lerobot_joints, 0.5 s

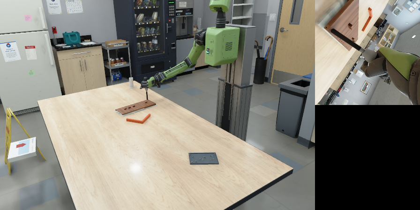R joints -16 45 89 18 -46, 513 -424 149, 90 -43 -7, 42 91 -4, 0, tips 35 63 103, 20 36 70, 6 35 69, -9 32 63. Torso joints 740. Base. Camera 1110 1369 778, -36 -85 -40, -91 40 -4
{"j1.pos": -16.4, "j2.pos": 45.3, "j3.pos": 88.8, "j4.pos": 17.9, "j5.pos": -46.2, "grip.pos": 0, "thumb_x.pos": 35.2, "thumb_y.pos": 62.9, "thumb_z.pos": 102.8, "index_x.pos": 19.7, "index_y.pos": 36.3, "index_z.pos": 69.7, "middle_x.pos": 5.6, "middle_y.pos": 35.4, "middle_z.pos": 69.0, "ring_x.pos": -8.7, "ring_y.pos": 32.1, "ring_z.pos": 62.9, "t1.pos": 739.7, "forward.pos": 0.0, "left.pos": 0.0, "turn_left.pos": 0.0}

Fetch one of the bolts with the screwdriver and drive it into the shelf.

{"j1.pos": -15.9, "j2.pos": 44.5, "j3.pos": 87.6, "j4.pos": 19.0, "j5.pos": -47.2, "grip.pos": 0, "thumb_x.pos": 34.2, "thumb_y.pos": 65.0, "thumb_z.pos": 101.6, "index_x.pos": 21.6, "index_y.pos": 44.0, "index_z.pos": 57.1, "middle_x.pos": 6.1, "middle_y.pos": 45.4, "middle_z.pos": 57.0, "ring_x.pos": -9.2, "ring_y.pos": 43.2, "ring_z.pos": 53.2, "t1.pos": 739.4, "forward.pos": 0.0, "left.pos": 0.0, "turn_left.pos": 0.0}
